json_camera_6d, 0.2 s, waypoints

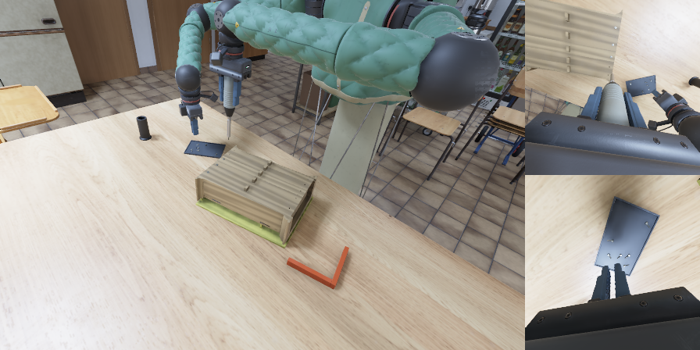R -267 -175 1044, -5 77 64, 45 59 -67, 9. L -98 -227 790, -11 78 62, -85 -40 35, 37. Base. Camera 621, 9 -77 -63
{"right": {"position": [-0.267, -0.175, 1.044], "rotation": [0.891, -0.252, 0.378, 0.451, 0.590, -0.670], "gripper": 0.009}, "left": {"position": [-0.098, -0.227, 0.790], "rotation": [-0.522, 0.488, -0.700, -0.847, -0.397, 0.354], "gripper": 0.037}, "base": [0.000, 0.000, 0.000]}

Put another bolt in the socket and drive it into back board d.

{"right": {"position": [-0.271, -0.163, 1.054], "rotation": [0.783, -0.175, 0.597, 0.580, 0.550, -0.600], "gripper": 0.010}, "left": {"position": [-0.093, -0.215, 0.788], "rotation": [-0.478, 0.508, -0.717, -0.872, -0.371, 0.318], "gripper": 0.027}, "base": [0.000, 0.000, 0.000]}
